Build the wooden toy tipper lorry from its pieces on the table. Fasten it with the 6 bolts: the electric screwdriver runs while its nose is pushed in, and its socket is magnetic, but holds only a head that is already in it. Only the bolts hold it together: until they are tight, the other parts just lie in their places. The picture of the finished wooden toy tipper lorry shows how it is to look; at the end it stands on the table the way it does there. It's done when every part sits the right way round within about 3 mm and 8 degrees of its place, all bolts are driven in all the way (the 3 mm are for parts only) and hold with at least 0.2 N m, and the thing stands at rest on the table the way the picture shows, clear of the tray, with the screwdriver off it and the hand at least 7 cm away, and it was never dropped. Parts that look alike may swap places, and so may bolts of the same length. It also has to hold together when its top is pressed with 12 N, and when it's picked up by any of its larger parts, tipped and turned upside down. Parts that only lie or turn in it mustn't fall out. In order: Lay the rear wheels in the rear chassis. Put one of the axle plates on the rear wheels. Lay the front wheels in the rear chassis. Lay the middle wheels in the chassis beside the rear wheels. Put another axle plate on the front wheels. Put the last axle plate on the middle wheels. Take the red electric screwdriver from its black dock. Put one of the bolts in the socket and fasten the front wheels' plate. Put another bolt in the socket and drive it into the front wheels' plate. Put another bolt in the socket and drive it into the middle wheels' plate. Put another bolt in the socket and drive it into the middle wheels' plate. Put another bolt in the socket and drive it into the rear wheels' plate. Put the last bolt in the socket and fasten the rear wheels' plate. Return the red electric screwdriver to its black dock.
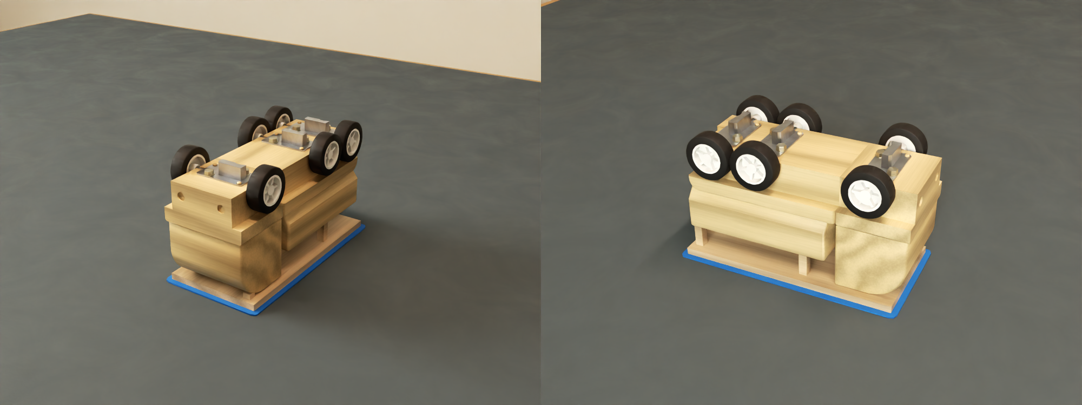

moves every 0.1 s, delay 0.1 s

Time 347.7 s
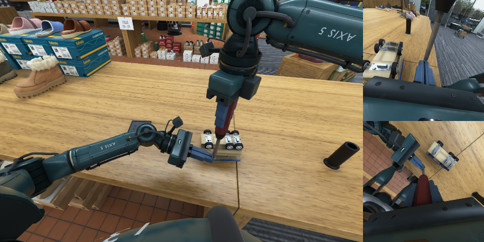C542 R526561321499600503569498572029e592522289 L523603322593526475474501404002e406587297 E513542

R499500501
hold
hold
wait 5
R500500500500501500500
R500499500500504500500
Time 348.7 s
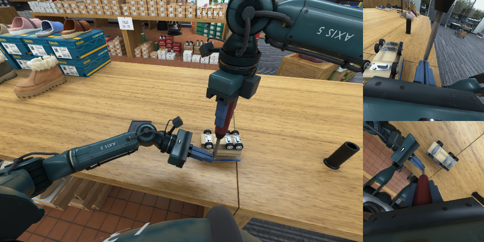C542 R526561321499600503569498572029e591522289 L523603322593526475474501404002e406587297 E513542

R500499499500508500500
R500500499500514500500
R500500500500519500500
R500500500500523500500
R500500500500526500500
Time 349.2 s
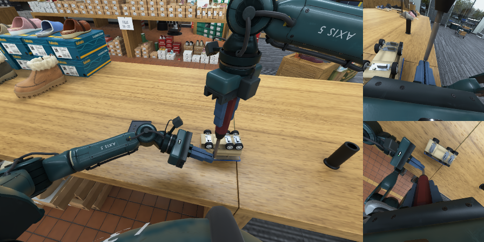C542 R526561320500600503583498556029e592521289 L523603322593526475473501404002e406587297 E513542

R500500500500526500500
R499500500500524500500e499493498
R499500500500524500500
R500500500500526499500
R500500500500526500500
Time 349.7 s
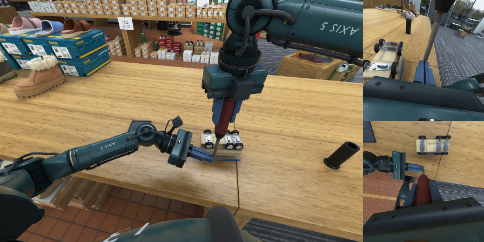C542 R526561320501600502599498511029e592518288 L523603322593526475473501404002e406587297 E513542

R500500500500524500500
R499500500500523500500
R499499500500524500500
R500500500500520500500
R500500500500513500500
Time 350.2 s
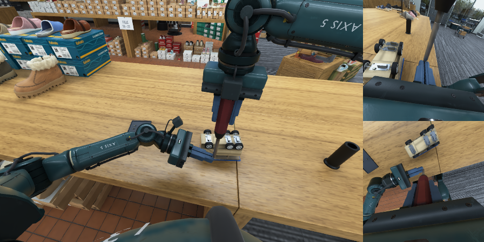C542 R525561319503600501593498464029e591515287 L523603322593526475474501404002e406587297 E513542

R500501500500506500500
R500501500500500499500
R500501500500497500500
R500500500500497500500
hold
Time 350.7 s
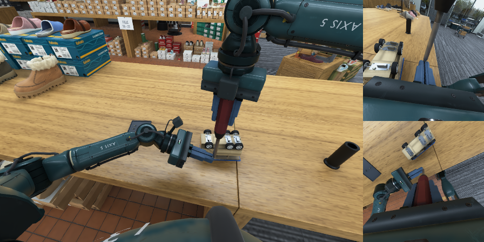C542 R525561319503600501589497455029e591515287 L523603322593526475474501404002e406587297 E513542

hold
hold
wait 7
R500500501
R499500502
R498501500
